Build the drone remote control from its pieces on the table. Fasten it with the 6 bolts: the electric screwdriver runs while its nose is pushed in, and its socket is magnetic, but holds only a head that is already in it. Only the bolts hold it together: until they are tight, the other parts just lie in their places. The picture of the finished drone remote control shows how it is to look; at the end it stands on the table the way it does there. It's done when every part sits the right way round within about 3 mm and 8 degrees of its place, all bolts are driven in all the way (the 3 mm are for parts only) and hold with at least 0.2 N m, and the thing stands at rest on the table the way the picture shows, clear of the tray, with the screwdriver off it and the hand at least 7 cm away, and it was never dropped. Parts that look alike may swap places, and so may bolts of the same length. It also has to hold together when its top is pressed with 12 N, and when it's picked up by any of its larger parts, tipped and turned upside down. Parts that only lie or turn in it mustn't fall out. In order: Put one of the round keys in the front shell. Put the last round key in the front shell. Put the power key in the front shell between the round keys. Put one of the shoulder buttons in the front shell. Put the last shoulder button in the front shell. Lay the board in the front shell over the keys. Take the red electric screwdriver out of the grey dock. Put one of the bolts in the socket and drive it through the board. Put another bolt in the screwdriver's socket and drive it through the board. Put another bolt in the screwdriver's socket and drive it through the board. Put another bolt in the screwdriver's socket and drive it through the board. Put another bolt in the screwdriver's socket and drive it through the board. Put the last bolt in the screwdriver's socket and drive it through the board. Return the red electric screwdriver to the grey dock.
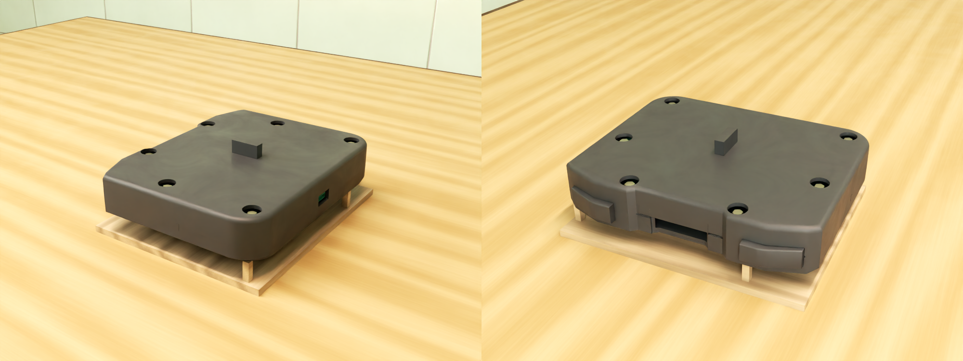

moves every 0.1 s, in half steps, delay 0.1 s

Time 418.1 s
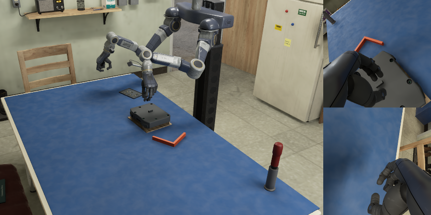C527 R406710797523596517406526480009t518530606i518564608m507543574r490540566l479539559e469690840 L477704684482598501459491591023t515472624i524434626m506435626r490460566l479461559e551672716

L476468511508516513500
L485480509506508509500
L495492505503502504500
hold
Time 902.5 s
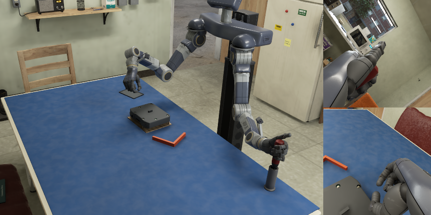C527 R469695678535591480462495408004t517533606i518561607m506543574r490540566l479539560e506695755 L614686527460473413409520536000t569407579i521455588m505467577r489472563l473462572e612711657

L503508504
L505504503502500498500
hold
hold
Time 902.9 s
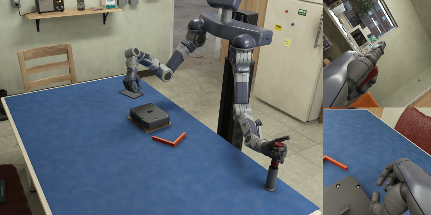C527 R469695678535591480461495408004t517533606i518561607m506543574r490540566l479539560e506695755 L614688527459473413409520536000t569407579i521455588m505467577r489472563l473462572e612711657

Lr499498495
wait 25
L505502505500500498500t496498501i500501497m500499496r500498498l500499499
Li500493505m500488513r500491517l499494506
Li501474514m500466528r499470536l497480516
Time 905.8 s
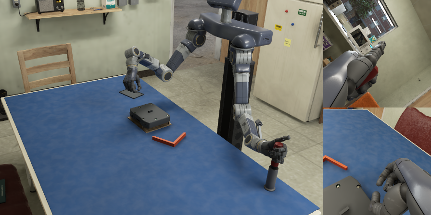C527 R469695678535591480462495408004t517533606i518561607m506543574r490540566l479539560e506695755 L614688527460472413409520536000t569407579i521455588m505467578r489472563l473462572e612711656

Lt495497501i501472512m500454530r498452539l496473515
Lt496498500i501476509m500460519r498462523l497478511
Lt499500500i501487504m500479507r499480508l498489505
Lt497499500i501492502r499491502l499494502
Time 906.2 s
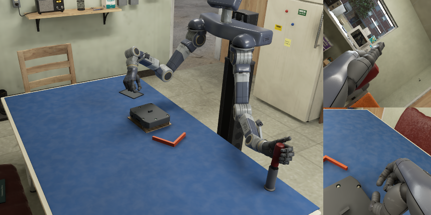C527 R470695678535591480462495408004t517533606i518561607m506543574r490540566l479539560e506695755 L615688527460473413409520536000t566405580i522427603m505423610r487430604l469437589e612711657

Lt499500500i501496501
L500498502l500498500
Lr500499500
L502498502
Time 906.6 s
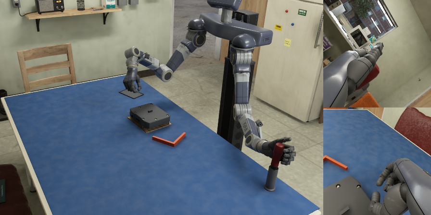C527 R469695678535591480462495408004t517533606i518561607m506543574r490540566l479539560e506695755 L615688527459473413409520536000t564404580i523419605m505416611r487422606l468431591e612711657

L511498502
L521496502
L531498502
L537498503
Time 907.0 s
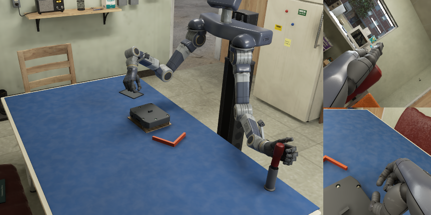C527 R469695678535591480462495408004t517533606i518561607m506543574r490540566l479539560e506695755 L618688527459473413409520536000t564404580i523419605m505416611r487422606l468431591e613711657

L545498504
L551496503498500502500
L559494501497500505500
L557494500493498505500
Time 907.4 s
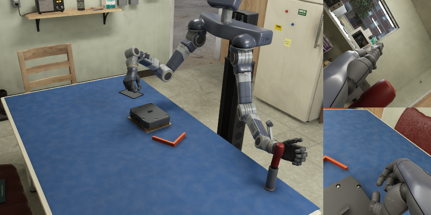C527 R469695678535591480462495408004t517533606i518561607m506543574r490540566l479539560e506695755 L628688526460472413409519536000t564404580i523419605m505416611r487422606l468431591e618710656

L540498499491496506500
L520500496493496505500
hold
L502498502498498500500
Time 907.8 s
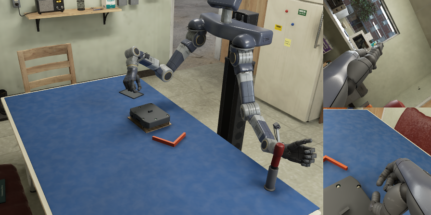C527 R469695678535591480462495408004t517533606i518561607m506543574r490540566l479539560e506695755 L635688525463466413407518533000t564404580i523419605m505416611r487422606l468431591e622708653

L501496504
hold
hold
hold
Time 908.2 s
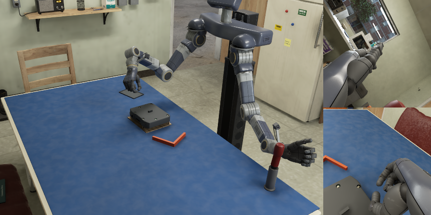C527 R469695678535591480462495408004t517533606i518561607m506543574r490540566l479539560e506695755 L635688525463466413407518532000t564404580i523419605m505416611r487422606l468431591e622708653

hold
hold
hold
hold
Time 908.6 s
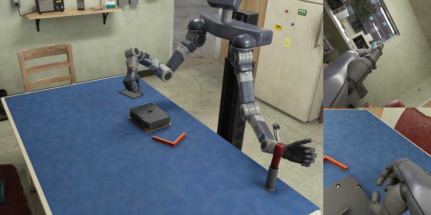C527 R469695678535591480462495408004t517533606i518561607m506543574r490540566l479539560e506695755 L635688525463466413407518532000t564404580i523419605m505416611r487422606l468431591e621708653

hold
hold
hold
hold
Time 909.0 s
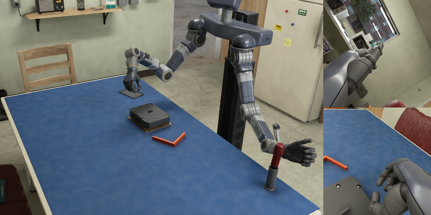C527 R469695678535591480462495408004t517533606i518561607m506543574r490540566l479539560e506695755 L635688525463466413407518532000t564404580i523419605m505416611r487422606l468431591e621708653

done
